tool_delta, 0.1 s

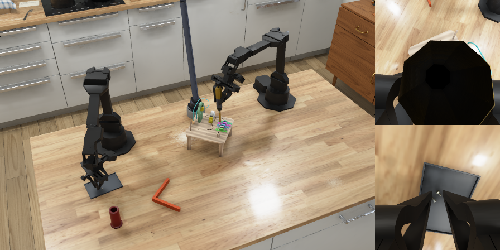R -408 1280 1177, 0 100 0, -71 0 70, 17. L 130 1073 1509, -32 90 -29, -66 1 75, 28. Camera 1310, -1 63 78, 100 1 0

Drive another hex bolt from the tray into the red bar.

R497499501500500531500 L500500500500500500495
